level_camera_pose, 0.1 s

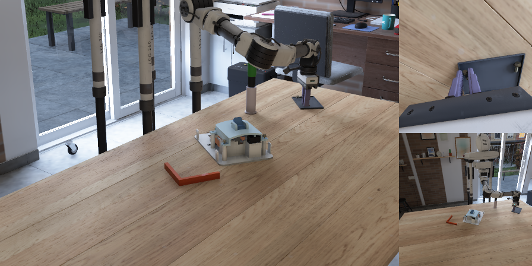R 427 754 2199, 0 100 0, -17 0 99, 13. Base. Camera 779, 0 37 93, 100 0 0
R607688800500600500483500599013 B500500500

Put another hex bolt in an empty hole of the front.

R607685800500600500484500599000
